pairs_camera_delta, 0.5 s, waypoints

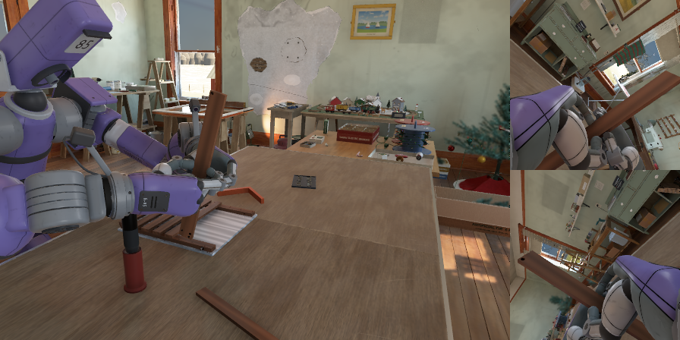R -86 -5 590, 33 -35 88, 92 34 -21, 12, tips 17 28 107, 17 65 108, 7 45 63, -10 43 56. L -95 15 584, -32 33 -89, -92 -34 20, 11, tips 17 -28 106, 17 -64 108, 6 -45 63, -10 -42 56. Base. Camera 1237, 2 -96 -29

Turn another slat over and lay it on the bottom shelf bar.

R: position x=+0 y=+0 z=+0 grip=+11 thumb thumb_x=-1 thumb_y=-8 thumb_z=+0 index index_x=-1 index_y=+8 index_z=+0 middle middle_x=+0 middle_y=-1 middle_z=+6 ring ring_x=+0 ring_y=-2 ring_z=+6 | L: position x=+0 y=+0 z=+0 rotation rx=+0.0 ry=+0.4 rz=+0.1 grip=-11 thumb thumb_x=+0 thumb_y=-4 thumb_z=-2 index index_x=+1 index_y=+7 index_z=-3 middle middle_x=+0 middle_y=+0 middle_z=+0 ring ring_x=+0 ring_y=+0 ring_z=-1 | base forward=+0 left=+0 turn_left=+0.0
